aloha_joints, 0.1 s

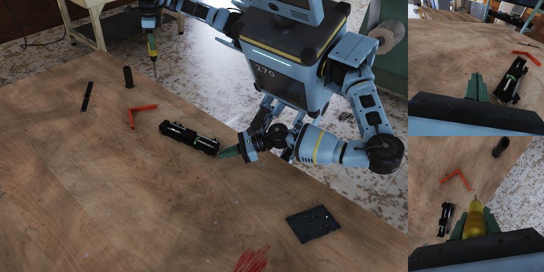R joints 157 77 -98 111 -72 112 84, 401 -420 301, 0 0 -100, -72 -70 0, 35. L joints 100 50 -98 127 1 -37 -104, 511 67 91, 67 -63 -40, -69 -73 0, 2. Torso joints 356. Base. Camera 1092 535 879, -53 -50 -68, -70 72 1
[1.749, 0.878, -1.702, 2.219, 0.011, -0.649, -1.822, 0.02, 2.732, 1.339, -1.705, 1.945, -1.251, 1.957, 1.459, 0.32, 0.356, 0.000, 0.000, 0.000]

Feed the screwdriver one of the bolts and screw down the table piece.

[1.625, 0.903, -1.624, 2.197, -0.186, -0.563, -1.749, 0.00, 2.733, 1.338, -1.704, 1.943, -1.250, 1.960, 1.459, 0.23, 0.356, 0.000, 0.000, 0.000]
